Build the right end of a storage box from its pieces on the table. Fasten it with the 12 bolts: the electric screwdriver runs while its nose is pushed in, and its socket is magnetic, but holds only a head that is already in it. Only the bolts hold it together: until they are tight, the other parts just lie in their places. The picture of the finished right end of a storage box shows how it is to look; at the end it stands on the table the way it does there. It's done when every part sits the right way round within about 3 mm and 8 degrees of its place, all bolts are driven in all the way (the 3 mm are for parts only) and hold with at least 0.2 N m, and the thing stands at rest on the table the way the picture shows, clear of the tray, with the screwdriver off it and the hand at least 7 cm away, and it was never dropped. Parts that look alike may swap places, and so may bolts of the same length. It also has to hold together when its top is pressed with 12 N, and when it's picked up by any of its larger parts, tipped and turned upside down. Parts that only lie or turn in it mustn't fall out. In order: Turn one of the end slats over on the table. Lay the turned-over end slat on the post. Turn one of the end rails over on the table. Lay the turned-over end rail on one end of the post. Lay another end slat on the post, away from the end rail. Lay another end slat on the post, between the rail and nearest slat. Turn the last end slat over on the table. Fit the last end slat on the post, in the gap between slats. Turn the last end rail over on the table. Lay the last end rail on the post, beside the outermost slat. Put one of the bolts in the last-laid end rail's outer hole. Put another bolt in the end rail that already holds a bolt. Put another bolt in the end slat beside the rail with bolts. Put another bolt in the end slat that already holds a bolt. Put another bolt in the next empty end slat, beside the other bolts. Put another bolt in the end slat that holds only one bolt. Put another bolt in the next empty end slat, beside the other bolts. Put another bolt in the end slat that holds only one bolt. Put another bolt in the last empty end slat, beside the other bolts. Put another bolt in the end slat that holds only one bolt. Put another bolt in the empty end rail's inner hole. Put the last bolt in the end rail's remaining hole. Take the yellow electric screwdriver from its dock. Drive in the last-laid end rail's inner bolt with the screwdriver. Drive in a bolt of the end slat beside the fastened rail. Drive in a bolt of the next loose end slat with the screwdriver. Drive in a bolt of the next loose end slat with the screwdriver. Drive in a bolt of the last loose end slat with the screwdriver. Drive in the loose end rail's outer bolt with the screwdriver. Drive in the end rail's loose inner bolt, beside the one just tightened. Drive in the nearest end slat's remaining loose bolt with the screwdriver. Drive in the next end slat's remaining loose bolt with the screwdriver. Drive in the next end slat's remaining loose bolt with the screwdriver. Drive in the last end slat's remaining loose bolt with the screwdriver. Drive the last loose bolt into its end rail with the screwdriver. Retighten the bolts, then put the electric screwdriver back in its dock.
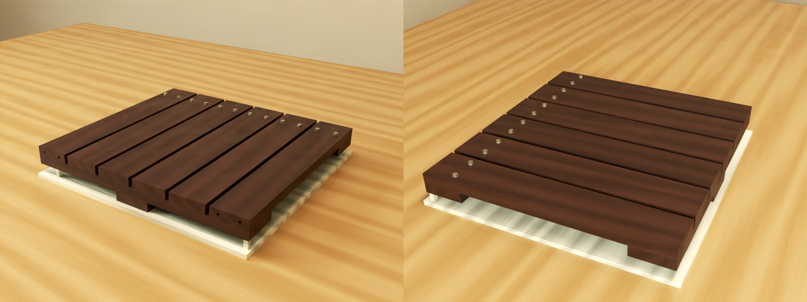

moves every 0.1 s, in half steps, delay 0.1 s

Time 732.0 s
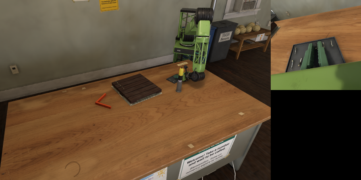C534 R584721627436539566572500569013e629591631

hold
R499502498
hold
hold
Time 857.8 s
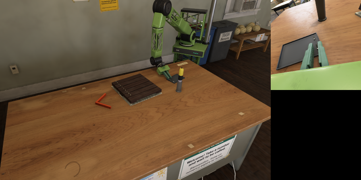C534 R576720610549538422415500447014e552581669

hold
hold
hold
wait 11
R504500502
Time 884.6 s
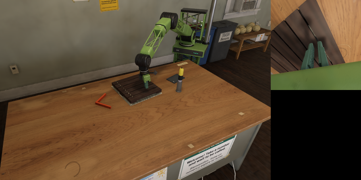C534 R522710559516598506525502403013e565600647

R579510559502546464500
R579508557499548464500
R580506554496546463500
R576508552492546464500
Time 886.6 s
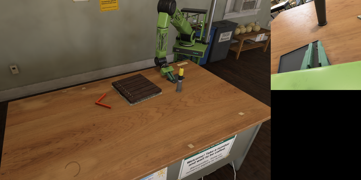C534 R582719602542539418411500454013e561580663

R504500502
R508500504
hold
hold
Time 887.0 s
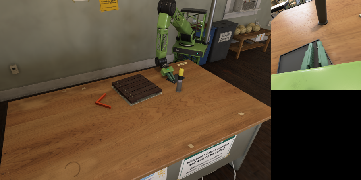C534 R583720603543539418411500454013e561580662

R500504500
R500508500
R500508500
hold
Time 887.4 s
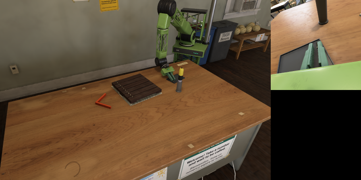C534 R583721603543539418411500454013e561581662

hold
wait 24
R500502500500500500493
R500502500500500500493
R500502500500500500487
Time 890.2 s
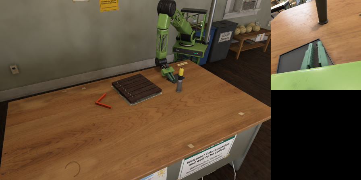C534 R583721603543539418411500454013e561581662

hold
R500500500
R499484498
R498462497501498502500
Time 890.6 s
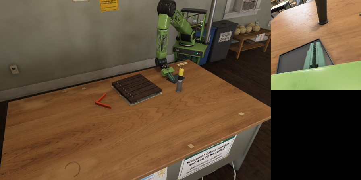C534 R583721603543539418411500454005e561581662

R489448488508488504500
R475446471516476508500
R462460461519468513500
R457484460520466515500
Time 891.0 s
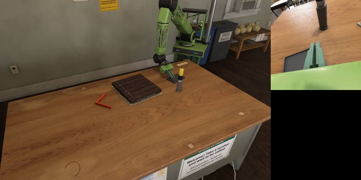C534 R580711599549545425416500446005e564570669

R453498457520466518500
R451498459518466519500
R448496458517464520500
R447498457518464522500
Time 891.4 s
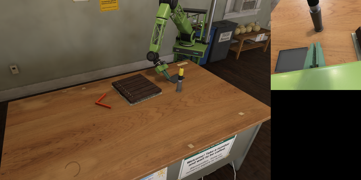C534 R570709590559561447433500426005e565569670

R446498455517462524500
R442496453515460528500
R434498449512456531500
R429498445511454534500
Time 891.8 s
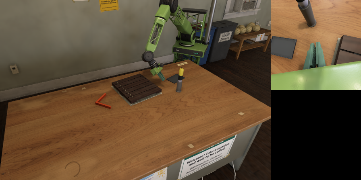C534 R557708580558577473458500409005e565575664

R426500440508452536500
R424498438505452535500
R422496438503452535500
R422494438498452536500
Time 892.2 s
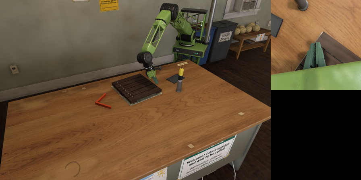C534 R541707568541591497492500400005e565588654

R423494437494452536500
R425494435492452537500
R424494434490452534500
R423494432487452534500
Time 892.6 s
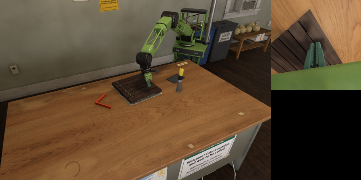C534 R523705554515599505528500404005e566601645

R420492429481452533500
R424490424480452531500
R429498428480454527500
R438514433479460522500
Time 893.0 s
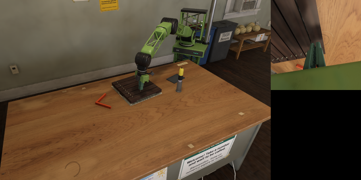C534 R506703538491599494560501420005e565613640

R462530456486474515500
R486538480493488507500
R498528494
hold
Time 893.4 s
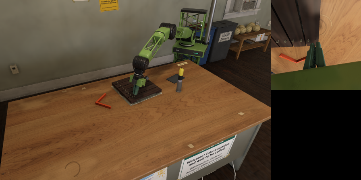C534 R497708528482597482574501433005e563621638

hold
hold
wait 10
R501502502
R501508502
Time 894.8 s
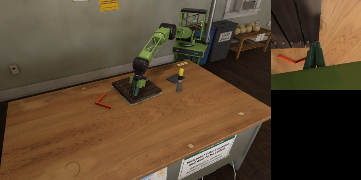C534 R497709528482597481575501434005e563621638

R501510502
R503512500
R502508499
R500506500
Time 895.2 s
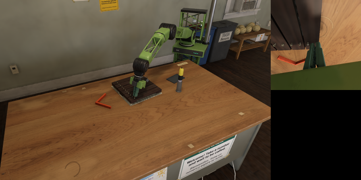C534 R497711528482597481575501434005e563621638

R498506501
R498504501
R500508500
hold
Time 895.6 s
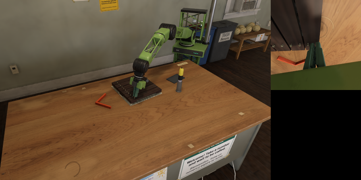C534 R497712528482597481575501434005e563622638

R500500500
hold
hold
hold
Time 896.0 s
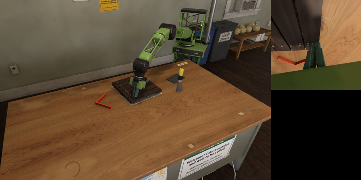C534 R497712528482597481575501434005e563622638

hold
hold
hold
hold
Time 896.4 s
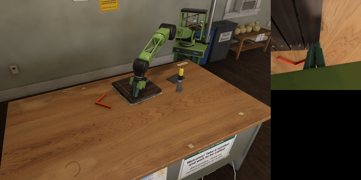C534 R497712528482597481575501434005e563622638

hold
hold
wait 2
R501502502
R501504502
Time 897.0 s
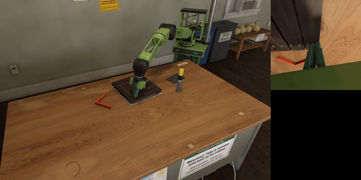C534 R497712528482597481575501434005e563622638

R500506500
R500508500
R500500500
hold
